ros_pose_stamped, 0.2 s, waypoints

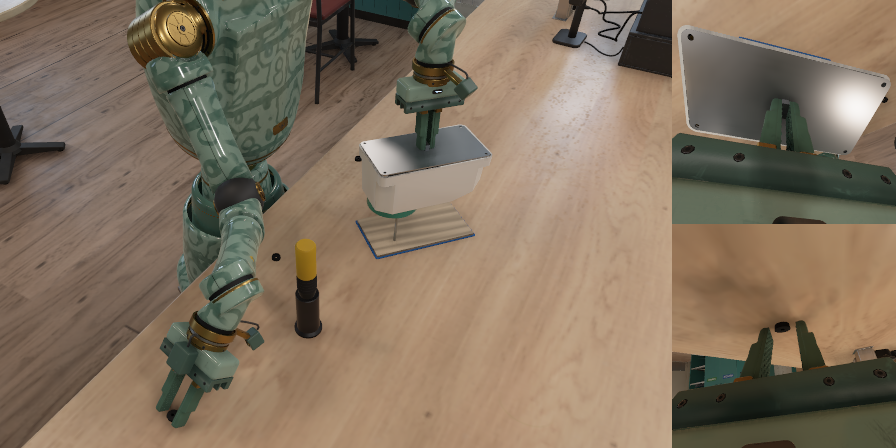R 407 -661 16, -14 -64 -76, 98 -21 0, 29. L 545 -88 210, 6 -6 -100, -66 -75 1, 7. Base. Camera 834 -935 786, -37 65 -66, 87 50 1
right_pose: {position: {x: 0.4071, y: -0.6607, z: 0.0156}, orientation: {x: 0.730, y: 0.589, z: -0.271, w: 0.218}}
right_gripper: {position: 0.0285}
left_pose: {position: {x: 0.5450, y: -0.0883, z: 0.2103}, orientation: {x: 0.934, y: -0.355, z: 0.038, w: 0.020}}
left_gripper: {position: 0.0074}
base: {forward: 0.0000, left: 0.0000, turn_left: 0.000}

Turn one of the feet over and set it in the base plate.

right_pose: {position: {x: 0.4066, y: -0.6613, z: 0.0150}, orientation: {x: 0.730, y: 0.589, z: -0.271, w: 0.218}}
left_pose: {position: {x: 0.5447, y: -0.0876, z: 0.2109}, orientation: {x: 0.934, y: -0.354, z: 0.038, w: 0.017}}
left_gripper: {position: 0.0000}
base: {forward: 0.0000, left: -0.0002, turn_left: 0.000}
